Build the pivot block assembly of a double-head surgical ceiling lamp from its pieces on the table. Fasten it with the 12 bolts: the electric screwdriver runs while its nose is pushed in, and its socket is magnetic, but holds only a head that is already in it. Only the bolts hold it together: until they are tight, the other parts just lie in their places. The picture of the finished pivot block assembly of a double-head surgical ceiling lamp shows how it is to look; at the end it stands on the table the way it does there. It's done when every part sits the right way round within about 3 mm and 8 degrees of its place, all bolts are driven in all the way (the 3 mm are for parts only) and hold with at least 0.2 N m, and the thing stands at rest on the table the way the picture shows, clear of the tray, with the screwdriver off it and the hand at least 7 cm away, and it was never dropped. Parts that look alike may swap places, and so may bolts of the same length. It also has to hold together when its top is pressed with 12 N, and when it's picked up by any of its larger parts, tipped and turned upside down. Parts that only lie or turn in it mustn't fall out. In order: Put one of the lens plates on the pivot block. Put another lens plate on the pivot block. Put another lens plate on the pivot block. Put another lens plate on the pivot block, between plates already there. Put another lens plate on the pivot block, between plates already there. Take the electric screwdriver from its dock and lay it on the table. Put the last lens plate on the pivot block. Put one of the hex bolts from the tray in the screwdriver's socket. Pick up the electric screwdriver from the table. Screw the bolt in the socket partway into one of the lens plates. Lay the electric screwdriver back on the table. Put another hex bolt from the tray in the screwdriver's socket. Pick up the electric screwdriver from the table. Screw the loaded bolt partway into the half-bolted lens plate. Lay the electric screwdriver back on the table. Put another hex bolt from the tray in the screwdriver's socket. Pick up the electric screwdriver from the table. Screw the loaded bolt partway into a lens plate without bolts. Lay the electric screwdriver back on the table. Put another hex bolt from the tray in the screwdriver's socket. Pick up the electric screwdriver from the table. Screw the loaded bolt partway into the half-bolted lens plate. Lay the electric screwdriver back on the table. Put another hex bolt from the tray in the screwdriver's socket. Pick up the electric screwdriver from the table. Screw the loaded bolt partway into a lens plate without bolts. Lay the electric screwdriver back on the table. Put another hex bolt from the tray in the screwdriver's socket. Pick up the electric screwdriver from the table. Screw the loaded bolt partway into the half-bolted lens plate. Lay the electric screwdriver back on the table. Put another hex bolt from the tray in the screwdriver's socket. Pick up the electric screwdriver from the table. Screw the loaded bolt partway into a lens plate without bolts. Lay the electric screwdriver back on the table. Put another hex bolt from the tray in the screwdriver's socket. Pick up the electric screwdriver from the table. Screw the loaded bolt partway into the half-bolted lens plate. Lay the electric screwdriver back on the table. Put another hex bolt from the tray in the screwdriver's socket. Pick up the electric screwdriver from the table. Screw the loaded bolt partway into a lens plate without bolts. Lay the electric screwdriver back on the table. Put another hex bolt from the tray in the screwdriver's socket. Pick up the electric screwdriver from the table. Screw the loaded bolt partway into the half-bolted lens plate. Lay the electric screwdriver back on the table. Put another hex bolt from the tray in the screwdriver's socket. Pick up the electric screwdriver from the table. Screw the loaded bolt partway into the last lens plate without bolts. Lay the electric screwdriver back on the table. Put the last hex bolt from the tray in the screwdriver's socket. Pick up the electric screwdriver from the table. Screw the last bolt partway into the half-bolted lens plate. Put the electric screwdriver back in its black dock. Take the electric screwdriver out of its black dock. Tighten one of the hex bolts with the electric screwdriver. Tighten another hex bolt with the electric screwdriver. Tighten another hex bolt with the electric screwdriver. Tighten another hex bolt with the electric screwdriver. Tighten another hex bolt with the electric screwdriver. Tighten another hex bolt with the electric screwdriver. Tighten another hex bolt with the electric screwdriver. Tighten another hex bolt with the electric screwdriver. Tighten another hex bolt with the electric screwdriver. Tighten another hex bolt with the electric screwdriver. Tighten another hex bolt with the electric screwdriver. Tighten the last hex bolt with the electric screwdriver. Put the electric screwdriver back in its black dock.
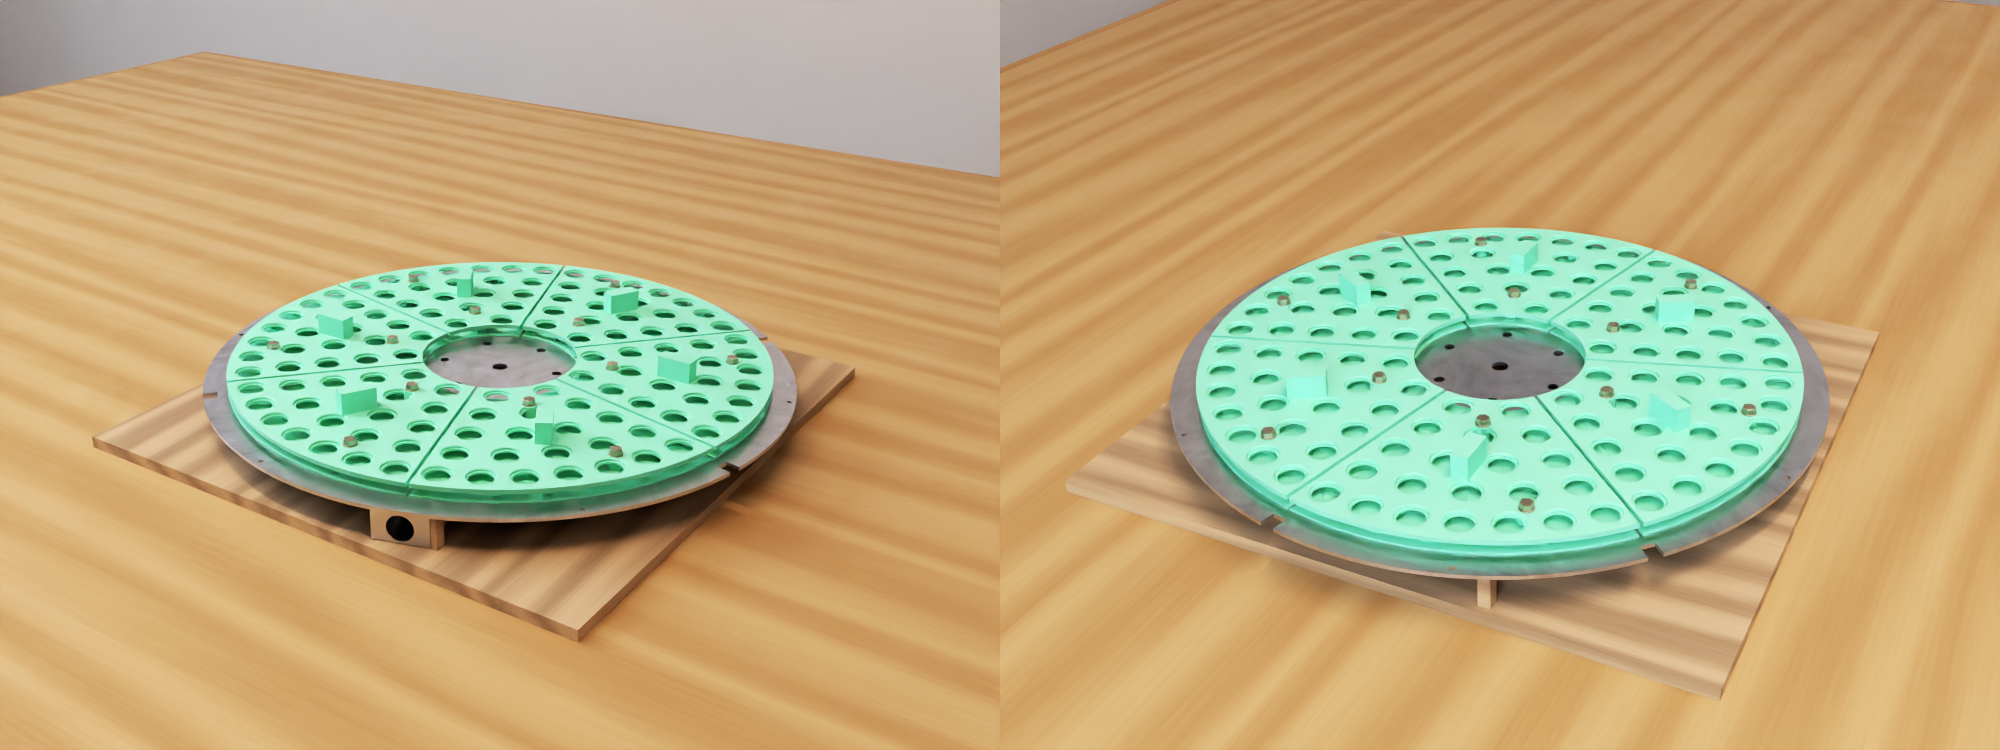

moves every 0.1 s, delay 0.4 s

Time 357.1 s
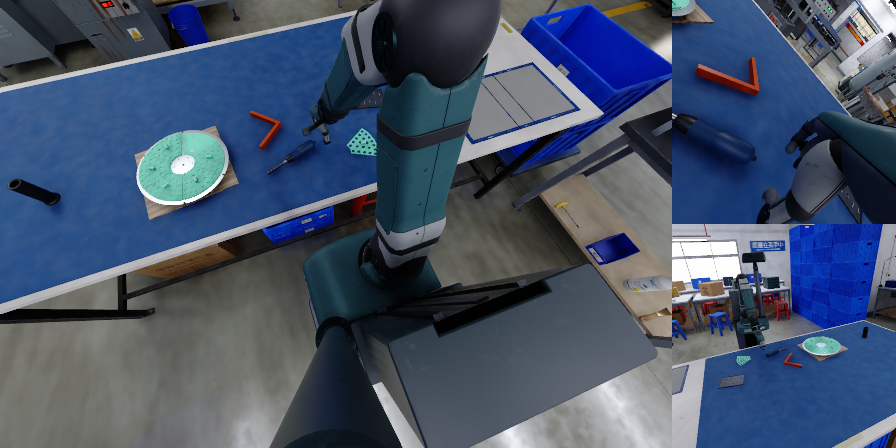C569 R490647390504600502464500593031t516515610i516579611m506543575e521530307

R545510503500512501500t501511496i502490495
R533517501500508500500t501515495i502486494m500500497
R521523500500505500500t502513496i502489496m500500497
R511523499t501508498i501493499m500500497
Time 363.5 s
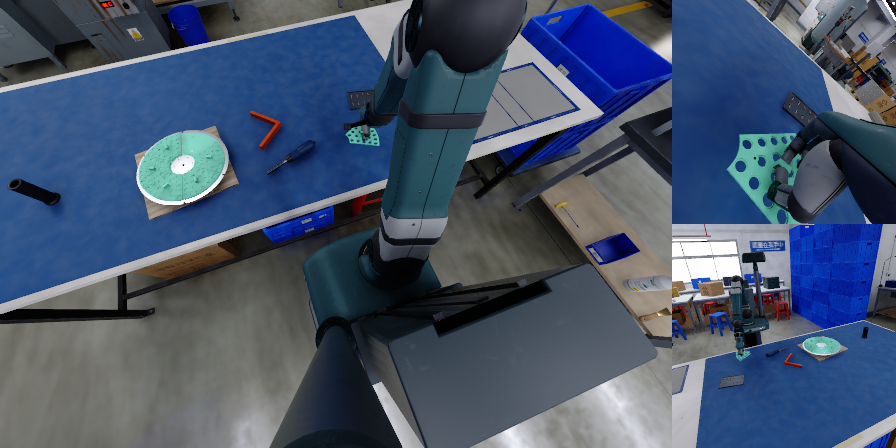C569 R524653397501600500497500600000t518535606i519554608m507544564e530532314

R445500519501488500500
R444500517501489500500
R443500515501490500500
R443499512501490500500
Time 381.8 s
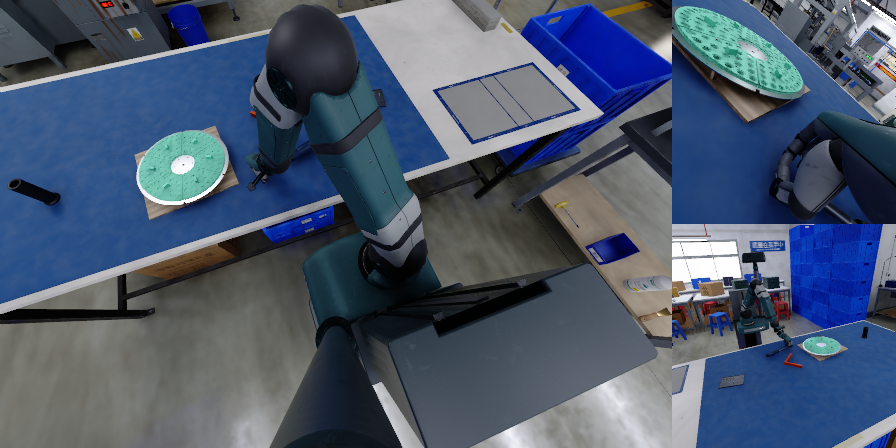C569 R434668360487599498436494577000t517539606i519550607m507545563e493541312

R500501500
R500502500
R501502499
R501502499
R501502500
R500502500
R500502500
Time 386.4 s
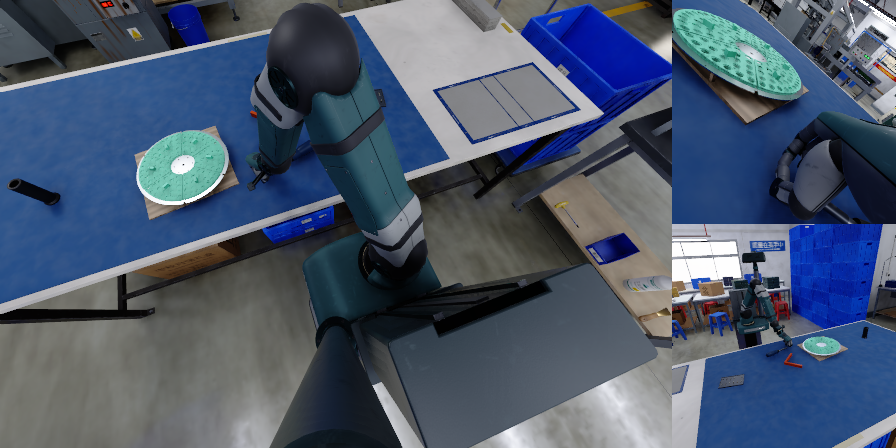C569 R434666360487599498437493577000t517539606i519550607m507545563e494540312

hold
hold
hold
hold
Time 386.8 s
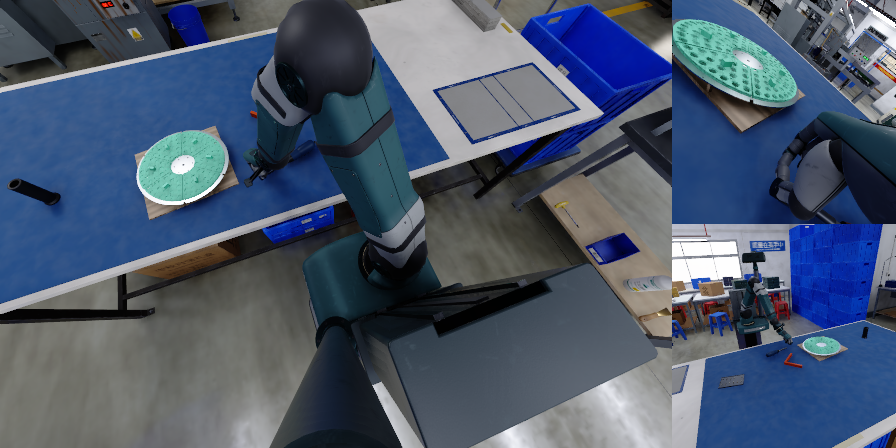C569 R434662360487599498437493577000t517539606i519550607m507545563e496538309

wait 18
R501495500t502510495i502492495m500500501
R501487501t503515491i503488491
R502480509500502500500t503516490i503487490
R505476524500504499500m500500499
R508479538500506499500
R511487548501507499500
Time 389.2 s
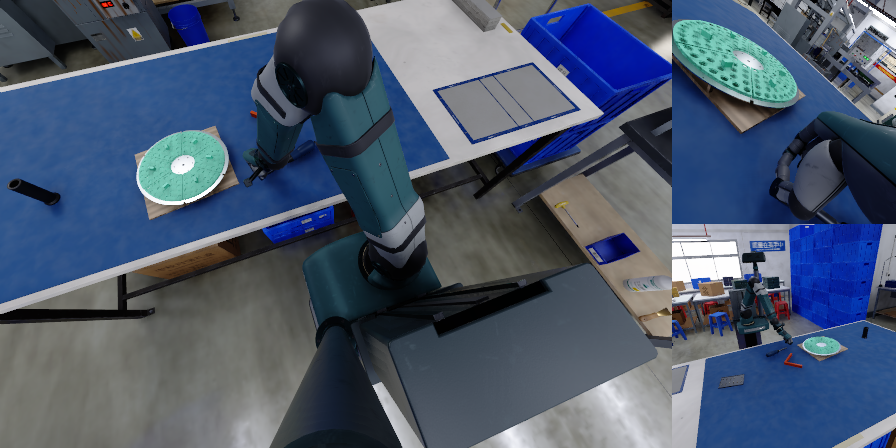C569 R434661360487599498437493577000t517539606i519550607m507545563e497537309

R514495553501508498500
R517498554501508498500
R520499552501508499500
R523498551501508499500
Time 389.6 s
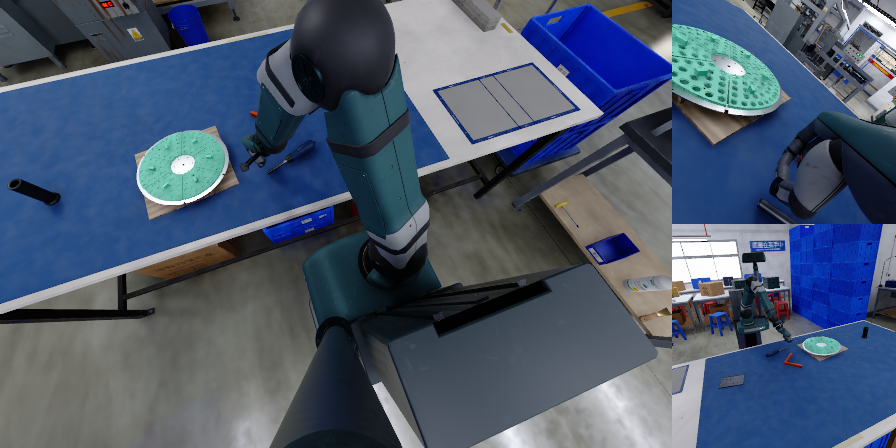C569 R435652368487599498441494580000t517540606i520550607m507545563e501535308

R525498551501507499500
R528497550501507499500
R530497549501507499500
R532496548501507499500
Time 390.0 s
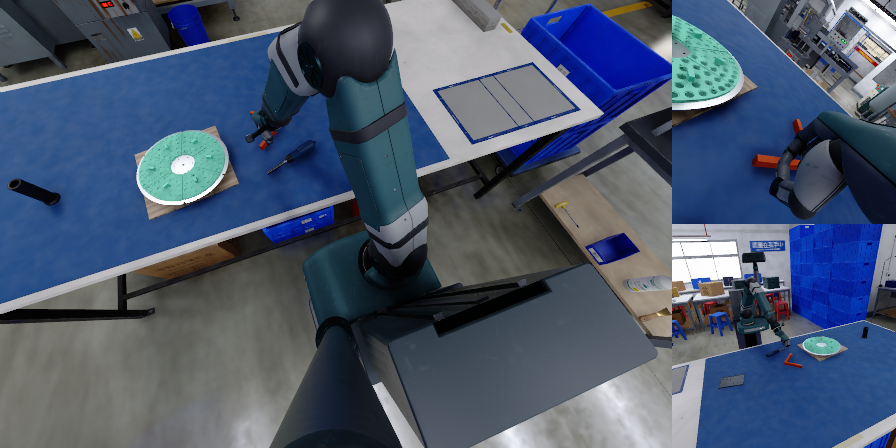C569 R442651390489599500450494587000t517540606i520550607m507545563e502538316

R533497547501507499500
R534497545501507499500
R535498543501507499500
R536498541501507499500
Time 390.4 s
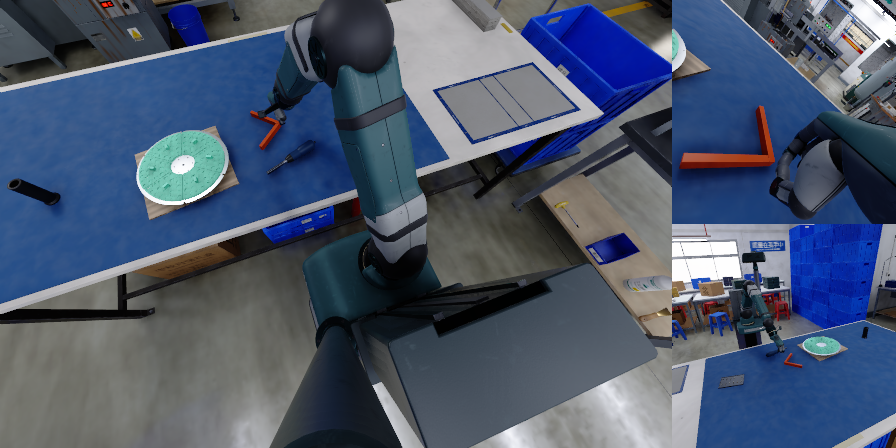C569 R452650410491600502460494591000t517540606i520550607m507545563e505543325

R537499541501507499500
R539500540501506498500
R540500537500506498500
R541499534500507499500
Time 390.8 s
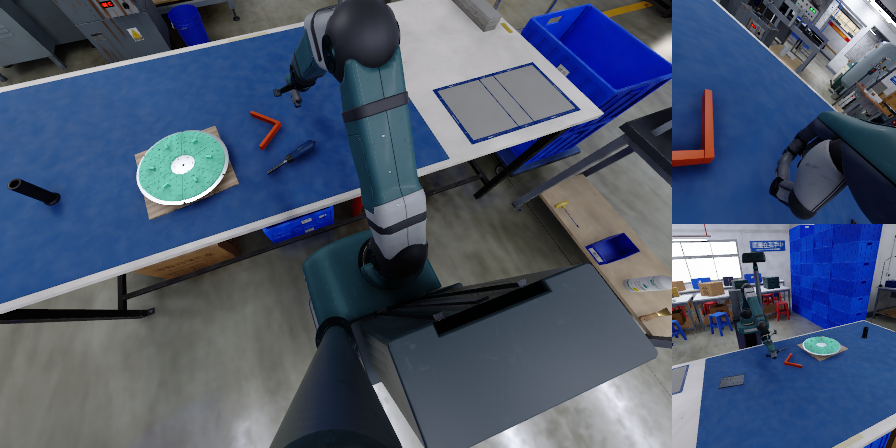C569 R466649429493600504469495595000t517540606i520550607m507545563e509548333

R542499533501507499500
R544498534501506499500
R544498533501506499500
R545498530500506499500
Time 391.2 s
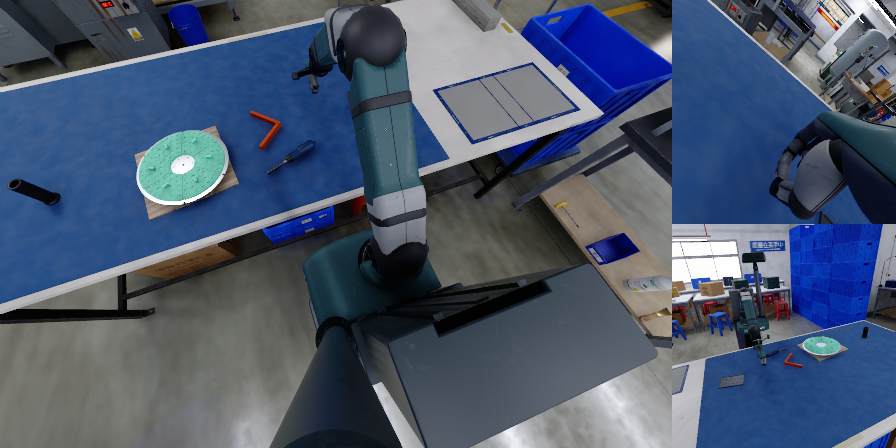C569 R481649445496600504478495598000t517540606i520550607m507545563e513554341

R541500527500505499500
R535502523501504499500
R526505517501503499500
R516508509
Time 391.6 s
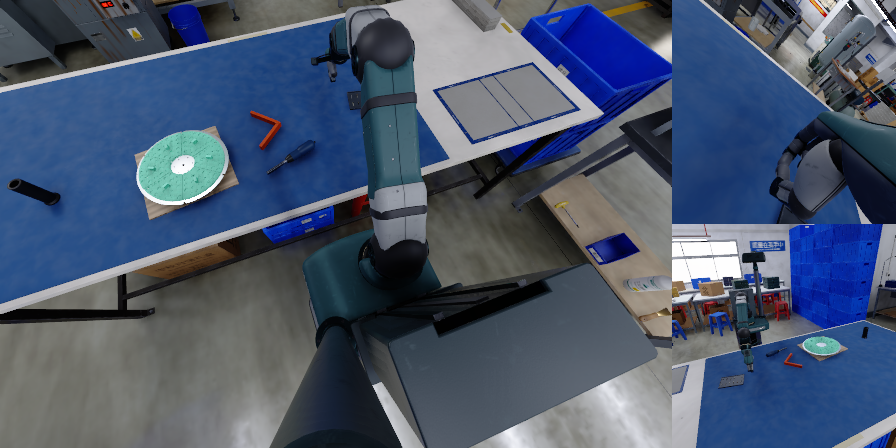C569 R499648459497600505488495599000t517540606i520550607m507545563e520561348

R507509503500501500500
R502504501
hold
hold
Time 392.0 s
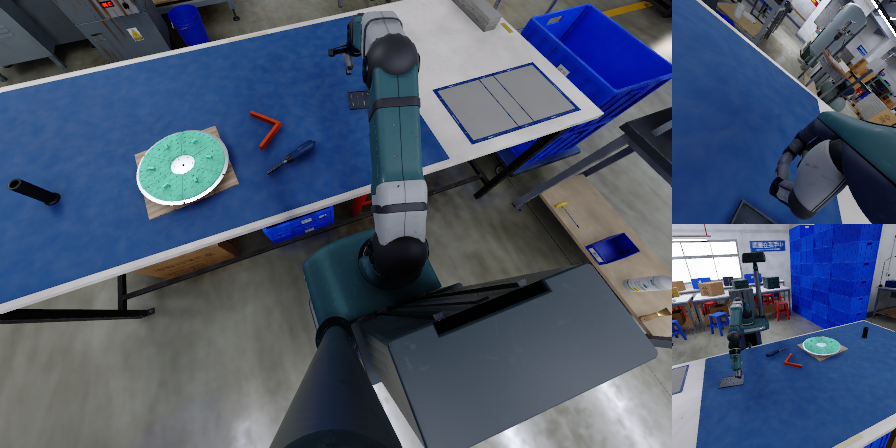C569 R513649468499600505494495600000t517540606i520550607m507545563e525569353

hold
Rt502513492i502489493
Rt502509498i501492500m499499503
Rt501496511i498512515m499498523
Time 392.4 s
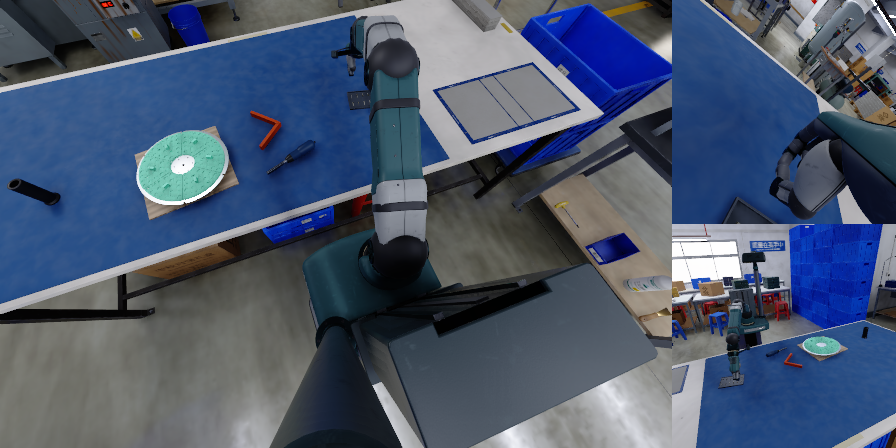C569 R515651469499600505495495600000t517540606i520550607m507545563e526571354

Rt499471519i498538520m497520552
Rt497453515i500549514m497555558
Ri501538504
Rt499474499i504520497m500540513
Rt500487497i503511497m501517500
Rm501511499
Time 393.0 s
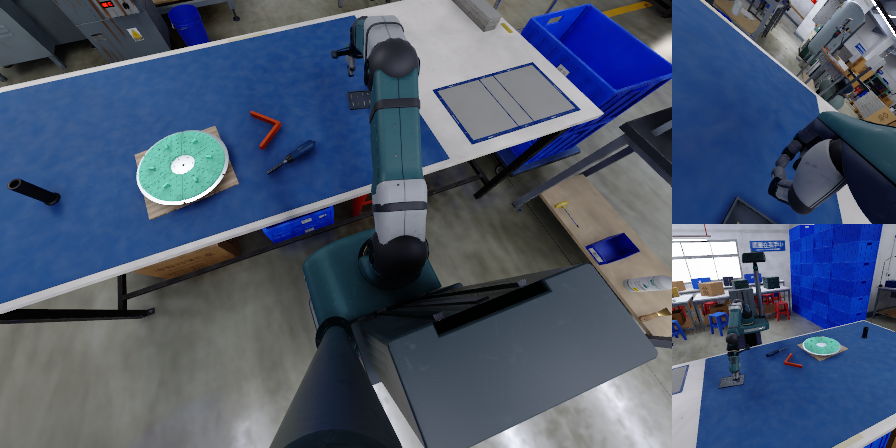C569 R515651469499600505495495600003t518534617i517562622m506542586e526571354

hold
Rm500505500
hold
hold
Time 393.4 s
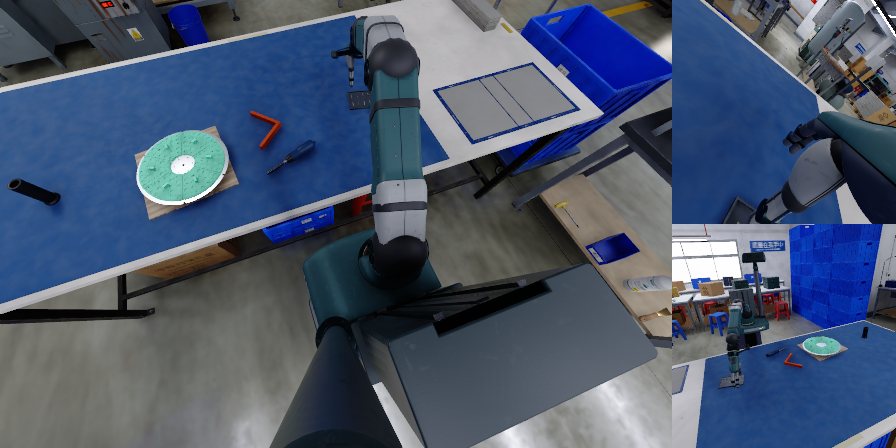C569 R515651469499600505495495600093t515492624i520602625m504598626e526571354

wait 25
R501503500t500510501i500491501m500495500
R501508500
R502514500m500495500
R502518500t500506500i500495500m500495500
R501518500t500507500i500495500m500495500
